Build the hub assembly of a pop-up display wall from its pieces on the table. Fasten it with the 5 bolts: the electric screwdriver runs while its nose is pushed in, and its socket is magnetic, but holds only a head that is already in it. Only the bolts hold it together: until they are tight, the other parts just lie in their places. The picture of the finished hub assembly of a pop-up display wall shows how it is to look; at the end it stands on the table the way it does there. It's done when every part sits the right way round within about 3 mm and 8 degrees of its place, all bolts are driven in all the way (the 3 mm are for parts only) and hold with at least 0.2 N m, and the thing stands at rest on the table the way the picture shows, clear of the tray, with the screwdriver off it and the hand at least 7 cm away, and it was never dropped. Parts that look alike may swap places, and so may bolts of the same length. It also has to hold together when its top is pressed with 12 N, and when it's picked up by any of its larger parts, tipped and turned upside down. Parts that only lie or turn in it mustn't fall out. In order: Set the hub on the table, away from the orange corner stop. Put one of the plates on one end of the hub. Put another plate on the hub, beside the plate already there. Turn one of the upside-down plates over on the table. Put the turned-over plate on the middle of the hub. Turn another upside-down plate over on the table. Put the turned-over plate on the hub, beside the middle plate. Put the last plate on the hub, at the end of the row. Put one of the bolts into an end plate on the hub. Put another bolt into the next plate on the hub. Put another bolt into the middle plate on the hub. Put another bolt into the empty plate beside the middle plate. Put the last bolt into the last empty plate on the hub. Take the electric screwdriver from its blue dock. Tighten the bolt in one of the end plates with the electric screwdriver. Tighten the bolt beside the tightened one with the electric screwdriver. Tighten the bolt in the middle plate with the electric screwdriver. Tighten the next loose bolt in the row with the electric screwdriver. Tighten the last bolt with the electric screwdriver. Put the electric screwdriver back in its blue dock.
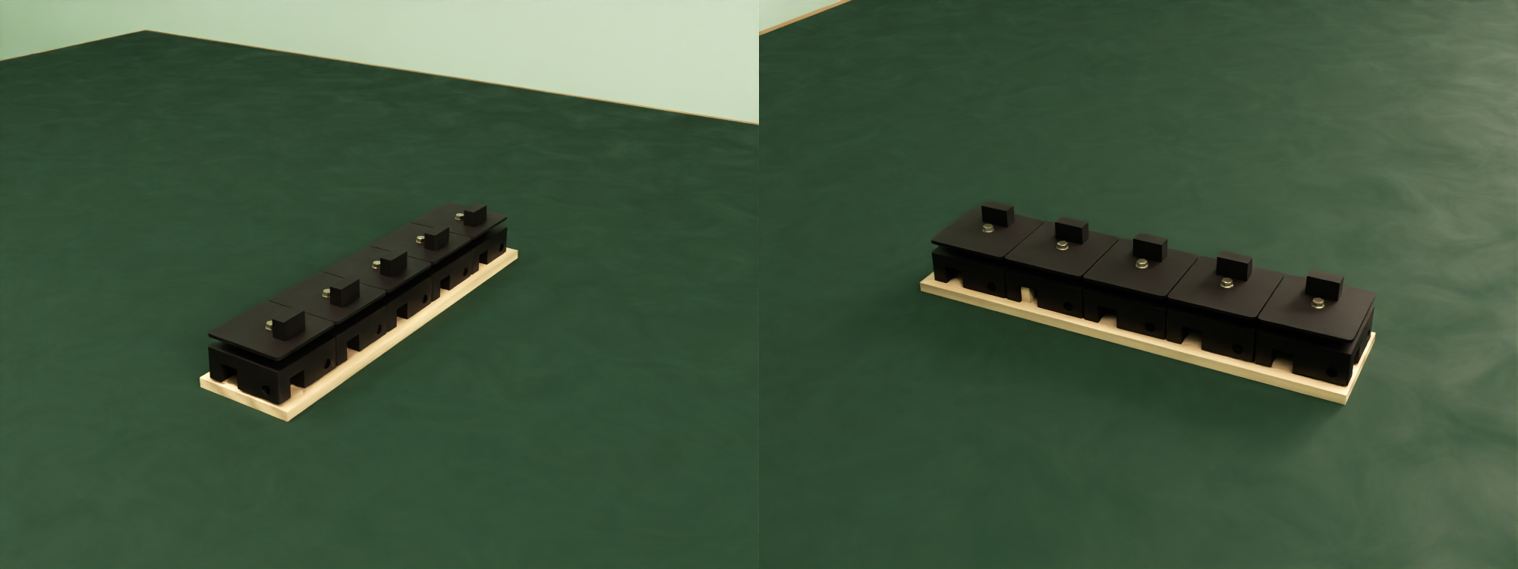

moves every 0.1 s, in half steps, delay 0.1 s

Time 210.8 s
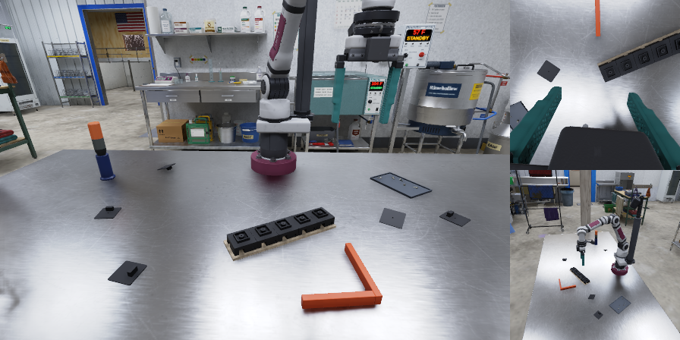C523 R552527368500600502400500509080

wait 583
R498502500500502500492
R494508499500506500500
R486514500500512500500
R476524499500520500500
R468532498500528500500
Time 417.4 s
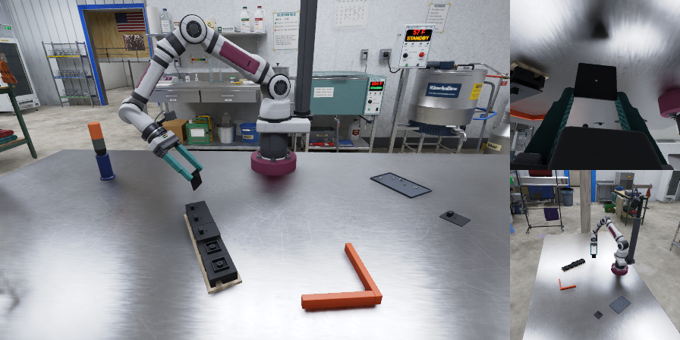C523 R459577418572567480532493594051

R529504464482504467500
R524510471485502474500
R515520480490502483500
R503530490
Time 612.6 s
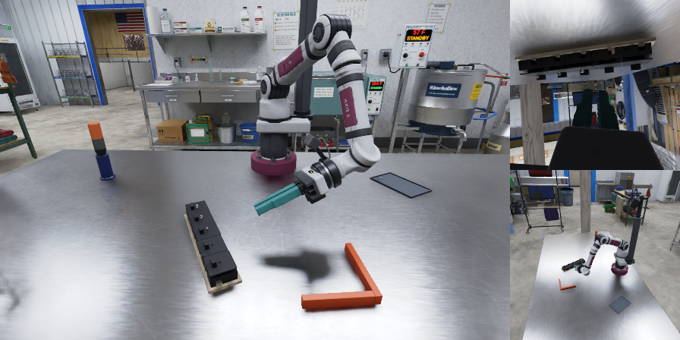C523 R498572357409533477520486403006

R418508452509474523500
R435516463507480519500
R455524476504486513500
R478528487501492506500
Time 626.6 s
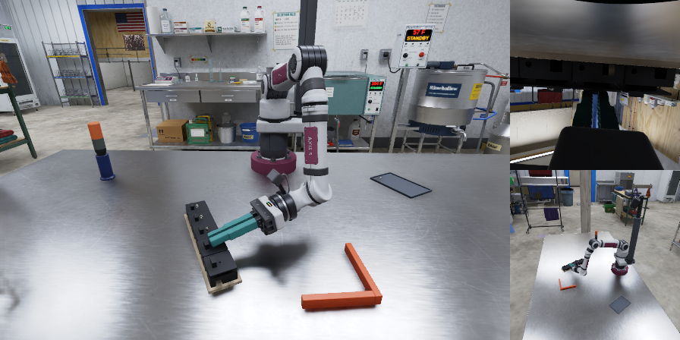C523 R480582348410520462538497407006

R502502500
R500502502
hold
R498502502
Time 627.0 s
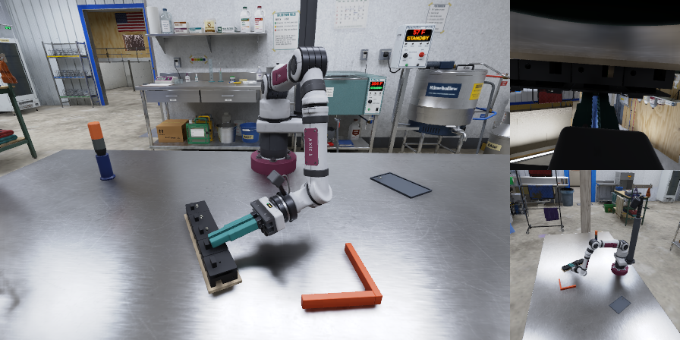C523 R480582348410520462538497408006

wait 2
R498502500
hold
R500502500
hold
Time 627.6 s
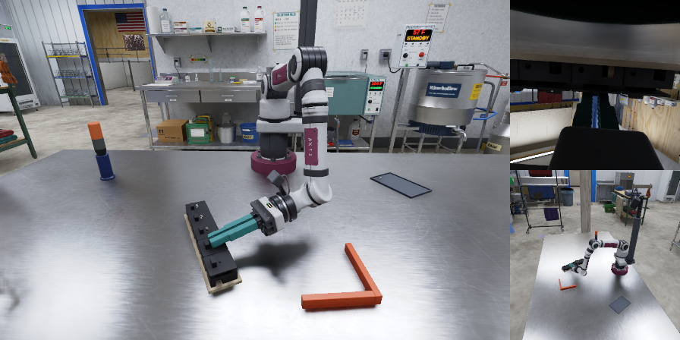C523 R480582348410520462538497408006

hold
hold
R500500500502500500515
R500500500502500500509
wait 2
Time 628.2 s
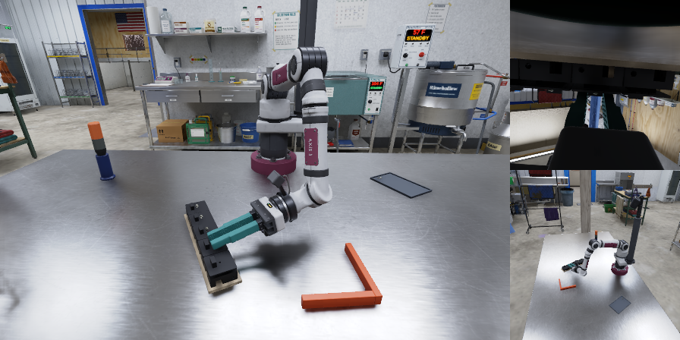C523 R480583348409520462538498407015

hold
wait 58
R502488500
R506472503502498500504
R527468508508490501500
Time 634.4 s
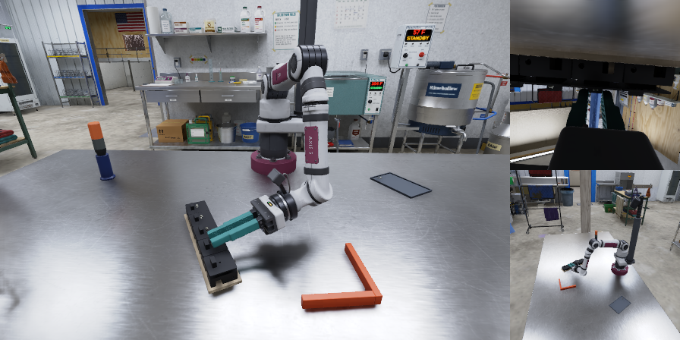C523 R481581348410520462538498408015

R555472514516482502500
R574480520520476503500
R581486525524472503500
R585490528526470504500
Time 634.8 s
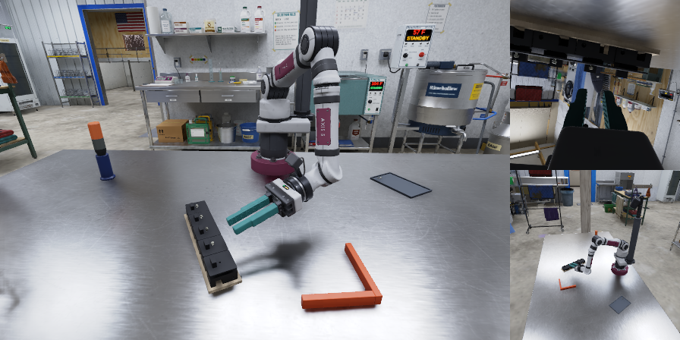C523 R493575352416524452551509415019

R585494528526470504500
R583494528526472504500
R581496529526472504500
R580496533526472504500
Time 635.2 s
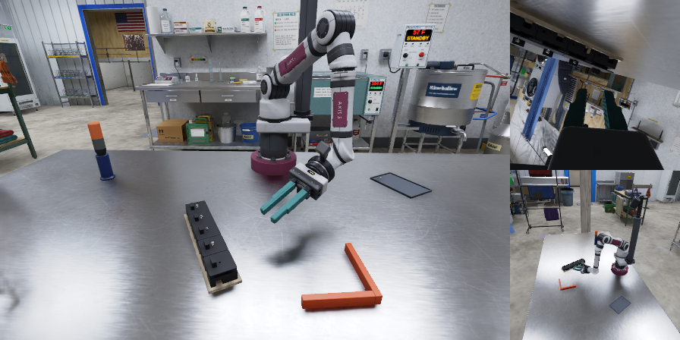C523 R514574359429533439570527434019

R580496537526470502500
R582498538526470502500
R580500537526470504500
R579500539526470504500
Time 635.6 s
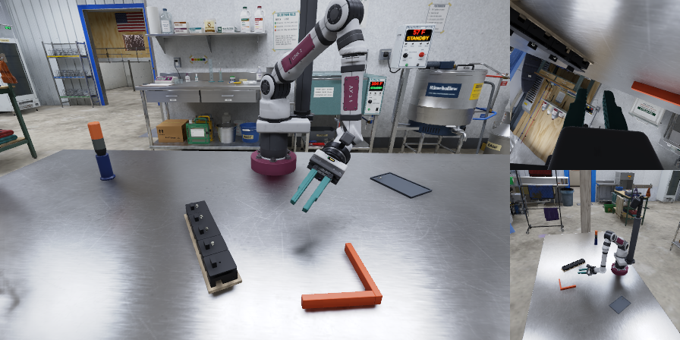C523 R531573367442544431581539456019

R579502543526470502500
R579504543528472502500
R577502543528472504500
R574502547526470502500
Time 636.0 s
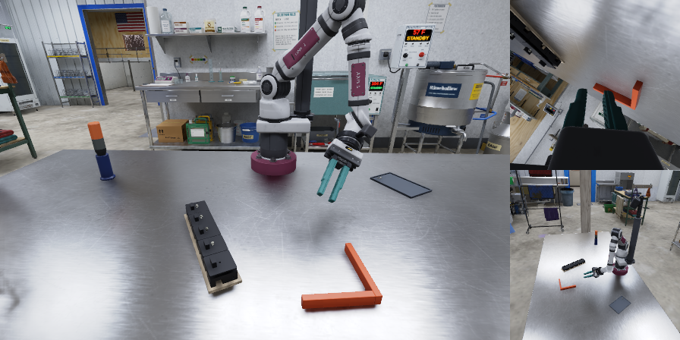C523 R545573375454554430586546479019

R571504552526470502500
R571506554528470502500
R571508554528470502500
R571510556526470502500
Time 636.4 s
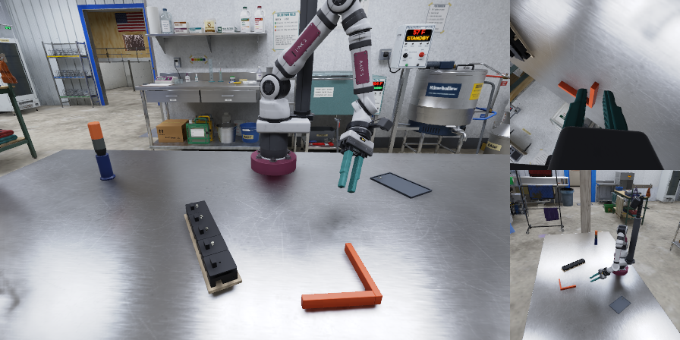C523 R560573386468566433587549507019

R573510559526470502500
R573510559528470502500
R570510560528470502500
R566508562528470502500
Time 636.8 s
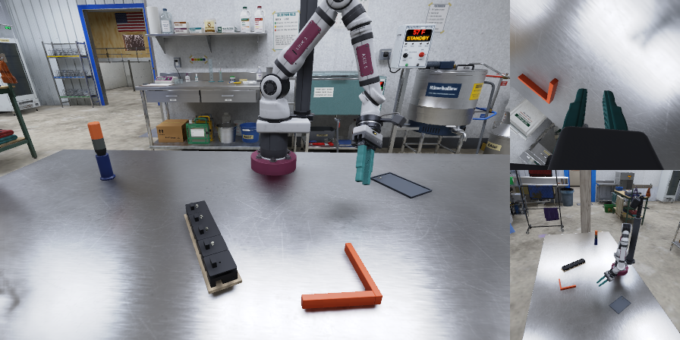C523 R577575401481579442580547538019

R566508566528468502500
R563510567528468502500
R563510567528470502500
R561512569528470502500
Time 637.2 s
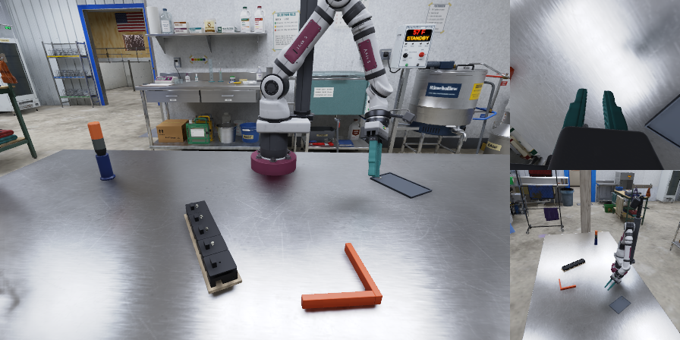C523 R588576413490587453569541560019

R561514573528470502500
R561514573528470502500
R560516575528470502500
R553520568524472501500
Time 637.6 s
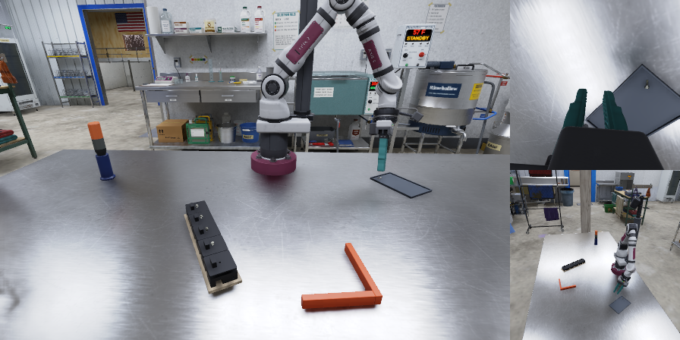C523 R602579430496596471551527582019

R542526558520478501500
R527532540514486500500
R512536518
R503528505
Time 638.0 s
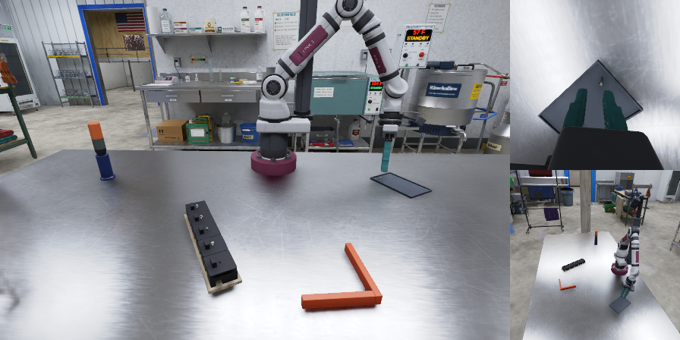C523 R608585438498598479541520589019

R502514500
R500506500
hold
hold
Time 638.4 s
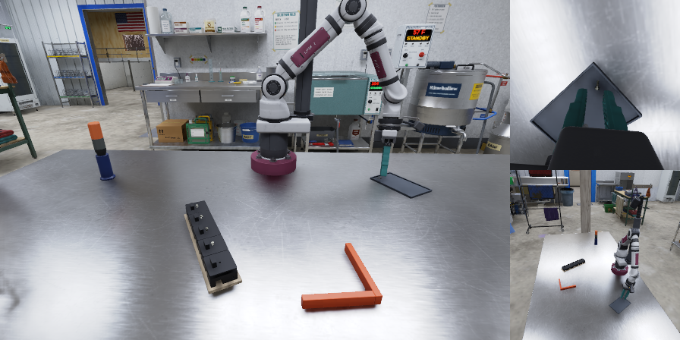C523 R608588438498598480541519589019

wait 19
R500500500500500500492
hold
hold
hold
hold
